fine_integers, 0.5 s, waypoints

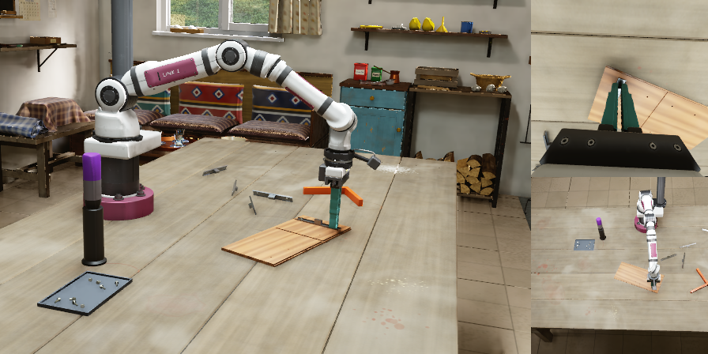R 530 52 784, -1 1 -100, -5 -100 -1, 5. Camera 752 -1339 1242, -26 93 -25, 96 28 4
52999,5225,78420,-31289,854,88,465

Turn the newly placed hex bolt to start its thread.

52999,5225,78455,-31291,854,87,0
